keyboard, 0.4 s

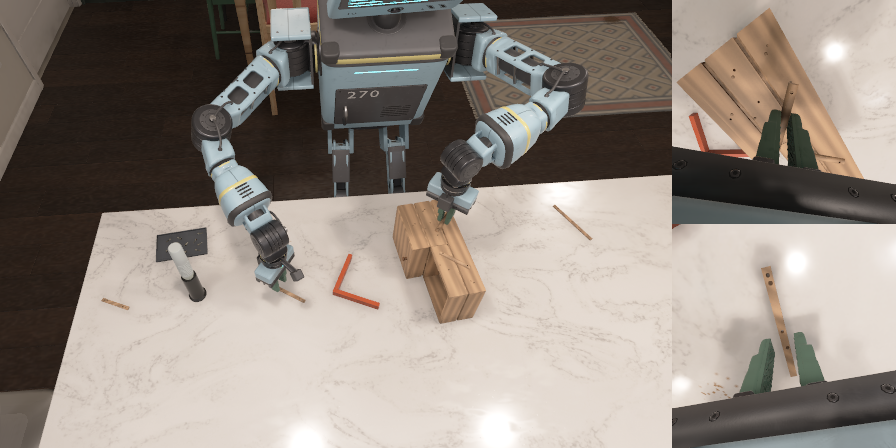R -162 1121 639, 0 100 0, -48 0 -88, 24. L 273 971 743, 0 100 0, 83 0 -56, 9. Base. Camera 1166, -1 80 60, 100 1 0

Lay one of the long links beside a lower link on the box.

R> d1 f25 w2 x5 L> f20 x1
